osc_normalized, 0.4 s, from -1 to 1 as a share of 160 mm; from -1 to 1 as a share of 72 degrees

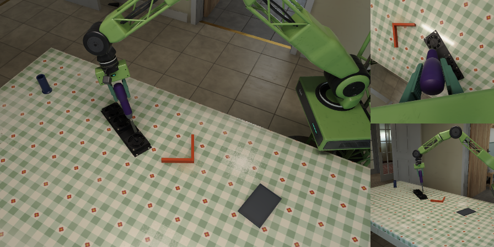R 947 69 225, -18 22 -96, 96 25 -13, 37. Base. Camera 755 890 1084, -3 -62 -78, -100 5 0

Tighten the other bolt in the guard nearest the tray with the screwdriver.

[-0.012, 0.221, 0.047, -0.004, -0.115, 0.385, 0.47, 0.000, 0.000, 0.000]
